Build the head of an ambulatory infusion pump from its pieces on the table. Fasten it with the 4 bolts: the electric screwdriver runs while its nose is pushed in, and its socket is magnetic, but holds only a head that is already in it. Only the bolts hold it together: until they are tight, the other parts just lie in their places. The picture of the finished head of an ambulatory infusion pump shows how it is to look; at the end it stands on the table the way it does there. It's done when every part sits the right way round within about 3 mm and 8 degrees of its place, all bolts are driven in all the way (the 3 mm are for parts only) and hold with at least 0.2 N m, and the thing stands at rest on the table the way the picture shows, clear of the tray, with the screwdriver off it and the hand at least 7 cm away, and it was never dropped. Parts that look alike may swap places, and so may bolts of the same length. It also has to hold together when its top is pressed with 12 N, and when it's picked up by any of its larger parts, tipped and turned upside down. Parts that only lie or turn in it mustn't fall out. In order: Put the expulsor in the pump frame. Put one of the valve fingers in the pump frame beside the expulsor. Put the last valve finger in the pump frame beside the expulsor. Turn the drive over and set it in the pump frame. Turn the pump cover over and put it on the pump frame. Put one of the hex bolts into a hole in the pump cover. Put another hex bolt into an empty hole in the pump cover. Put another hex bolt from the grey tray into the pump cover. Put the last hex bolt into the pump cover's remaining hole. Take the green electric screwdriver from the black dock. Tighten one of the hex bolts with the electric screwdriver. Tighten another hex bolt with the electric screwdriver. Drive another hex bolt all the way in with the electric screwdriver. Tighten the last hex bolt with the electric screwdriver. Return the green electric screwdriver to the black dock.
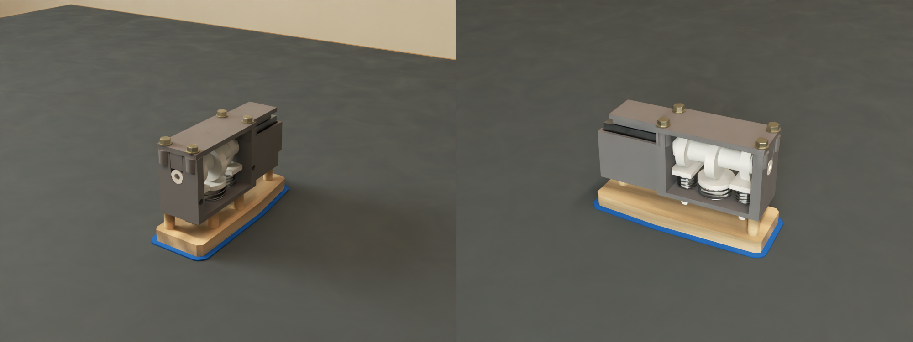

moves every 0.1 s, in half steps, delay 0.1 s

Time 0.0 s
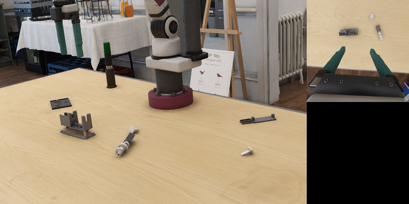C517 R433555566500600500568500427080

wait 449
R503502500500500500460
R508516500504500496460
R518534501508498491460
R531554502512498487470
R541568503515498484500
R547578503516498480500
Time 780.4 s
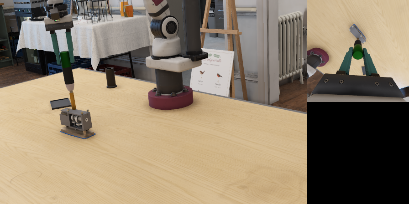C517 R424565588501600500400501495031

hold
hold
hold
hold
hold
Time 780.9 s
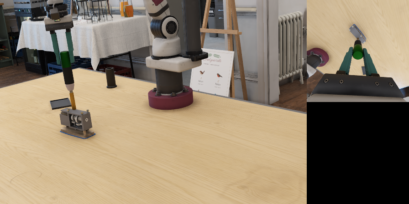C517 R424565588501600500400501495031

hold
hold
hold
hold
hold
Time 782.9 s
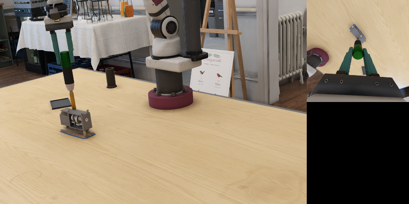C517 R424565588501600500400501495031

hold
hold
hold
hold
hold
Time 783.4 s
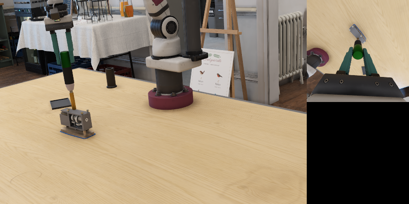C517 R424565588501600500400501495031

hold
hold
hold
hold
hold
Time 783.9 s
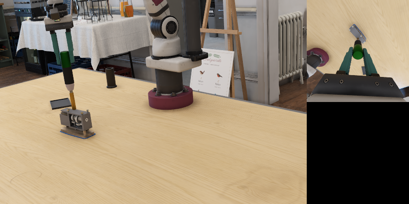C517 R424565588501600500400501495031

hold
hold
hold
hold
hold
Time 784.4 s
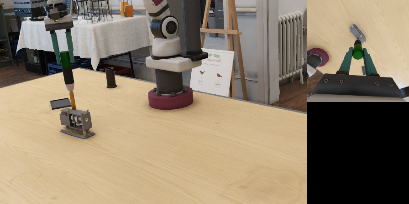C517 R424565588501600500400501495031

hold
hold
hold
hold
hold
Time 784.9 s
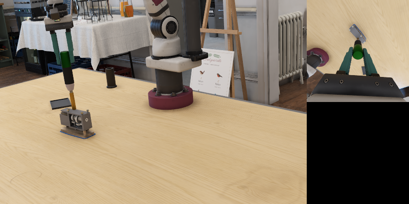C517 R424565588501600500400501495031

hold
hold
hold
hold
hold
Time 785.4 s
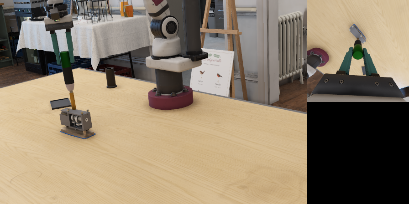C517 R424565588501600500400501495031

hold
hold
hold
hold
hold
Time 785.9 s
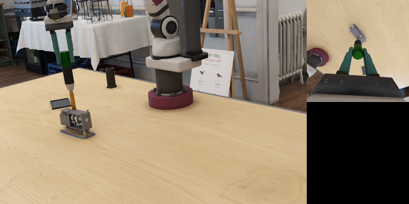C517 R424565588501600500400501495031

hold
hold
hold
hold
hold
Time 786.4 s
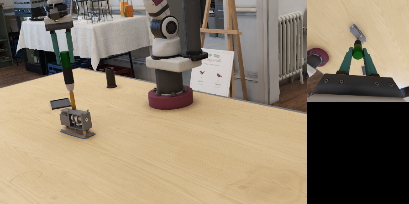C517 R424565588501600500400501495031

hold
hold
hold
hold
hold
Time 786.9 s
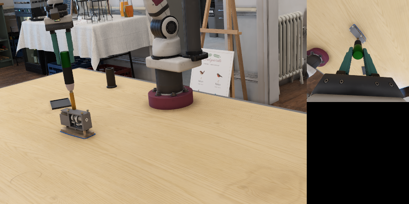C517 R424565588501600500400501495031

hold
hold
hold
hold
hold
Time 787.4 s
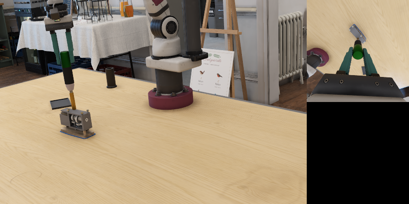C517 R424565588501600500400501495031

hold
hold
hold
hold
hold
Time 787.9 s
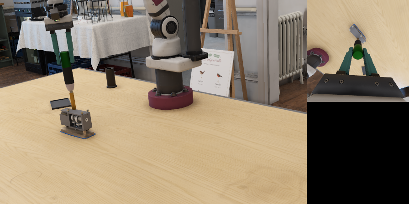C517 R424565588501600500400501495031

hold
hold
hold
hold
hold
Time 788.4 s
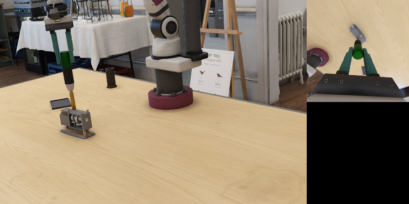C517 R424565588501600500400501495031

hold
hold
hold
hold
hold
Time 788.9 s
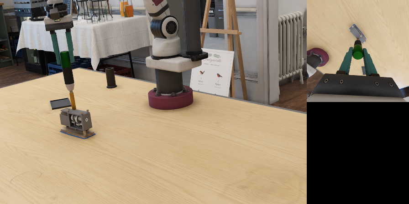C517 R424565588501600500400501495031

hold
hold
hold
hold
hold
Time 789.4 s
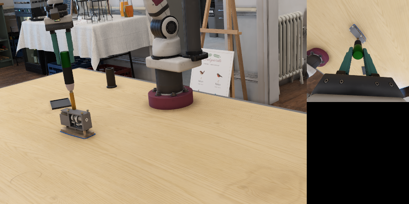C517 R424565588501600500400501495031

hold
hold
hold
hold
hold
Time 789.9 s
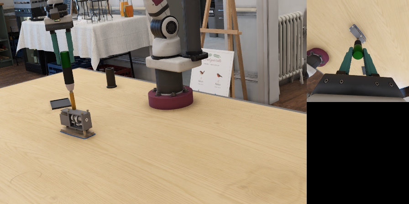C517 R424565588501600500400501495031

hold
hold
hold
hold
hold
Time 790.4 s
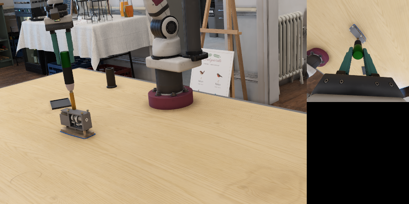C517 R424565588501600500400501495031

hold
hold
hold
hold
hold
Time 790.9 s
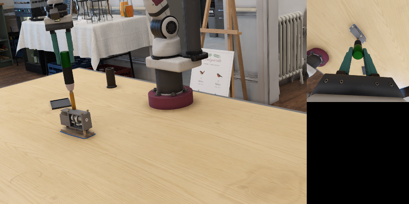C517 R424565588501600500400501495031

hold
hold
hold
hold
hold
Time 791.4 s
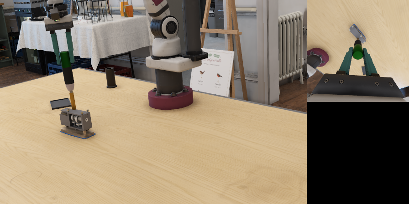C517 R424565588501600500400501495031

hold
hold
hold
hold
hold
